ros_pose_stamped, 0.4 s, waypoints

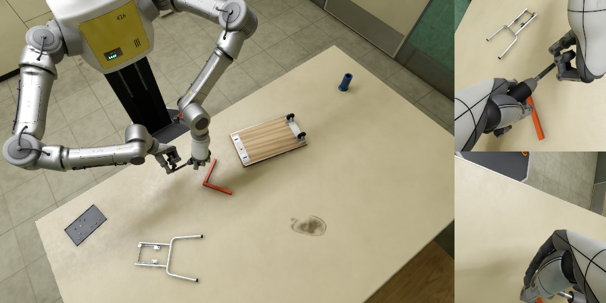R 578 -87 851, 71 -4 -70, -50 68 -54, 0, tips 19 44 123, 20 56 124, 7 47 74, -11 44 66. L 592 52 885, -30 33 -90, -67 60 44, 0, tips 25 -81 121, 25 -84 103, 5 -58 90, -12 -45 81. Base. Camera 1122 -135 1894, -41 23 -88, 57 82 -5
right_pose: {position: {x: 0.5784, y: -0.0872, z: 0.8505}, orientation: {x: -0.363, y: 0.848, z: -0.170, w: 0.346}}
right_gripper: {position: 0.0000}
right_thumb: {thumb_x: 0.0186, thumb_y: 0.0444, thumb_z: 0.1225}
right_index: {index_x: 0.0199, index_y: 0.0562, index_z: 0.1236}
right_middle: {middle_x: 0.0071, middle_y: 0.0468, middle_z: 0.0742}
right_ring: {ring_x: -0.0110, ring_y: 0.0444, ring_z: 0.0656}
left_pose: {position: {x: 0.5922, y: 0.0516, z: 0.8849}, orientation: {x: 0.395, y: -0.890, z: -0.215, w: 0.070}}
left_gripper: {position: 0.0000}
left_thumb: {thumb_x: 0.0246, thumb_y: -0.0807, thumb_z: 0.1214}
left_index: {index_x: 0.0247, index_y: -0.0845, index_z: 0.1028}
left_middle: {middle_x: 0.0055, middle_y: -0.0578, middle_z: 0.0898}
left_ring: {ring_x: -0.0120, ring_y: -0.0453, ring_z: 0.0811}
base: {forward: 0.0000, left: 0.0000, turn_left: 0.000}

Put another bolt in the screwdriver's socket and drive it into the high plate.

right_pose: {position: {x: 0.5795, y: -0.0841, z: 0.8528}, orientation: {x: -0.363, y: 0.848, z: -0.170, w: 0.347}}
right_thumb: {thumb_x: 0.0187, thumb_y: 0.0476, thumb_z: 0.1214}
right_index: {index_x: 0.0206, index_y: 0.0534, index_z: 0.1224}
right_middle: {middle_x: 0.0070, middle_y: 0.0469, middle_z: 0.0741}
right_ring: {ring_x: -0.0110, ring_y: 0.0446, ring_z: 0.0662}
left_pose: {position: {x: 0.5922, y: 0.0513, z: 0.8857}, orientation: {x: 0.395, y: -0.891, z: -0.213, w: 0.070}}
left_thumb: {thumb_x: 0.0286, thumb_y: -0.0954, thumb_z: 0.1097}
left_index: {index_x: 0.0244, index_y: -0.0790, index_z: 0.1019}
left_middle: {middle_x: 0.0055, middle_y: -0.0570, middle_z: 0.0860}
left_ring: {ring_x: -0.0123, ring_y: -0.0465, ring_z: 0.0778}
base: {forward: 0.0000, left: -0.0002, turn_left: 0.000}
